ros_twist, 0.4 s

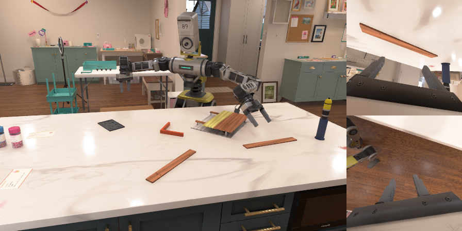R 400 -340 112, 0 0 -100, 93 -36 0, 46. L 508 628 96, 34 70 -63, -90 44 0, 100. Base. Camera 1793 777 559, -83 -43 -34, -47 88 2

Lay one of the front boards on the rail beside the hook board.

right_twist: {linear: {x: 0.000, y: 0.000, z: 0.000}, angular: {x: 0.00, y: 0.00, z: 0.00}}
right_gripper: {position: 0.046}
left_twist: {linear: {x: -0.004, y: 0.005, z: -0.023}, angular: {x: 0.00, y: 0.00, z: 0.02}}
left_gripper: {position: 0.100}
cmd_vel: {linear: {x: 0.000, y: 0.000}, angular: {z: 0.000}}
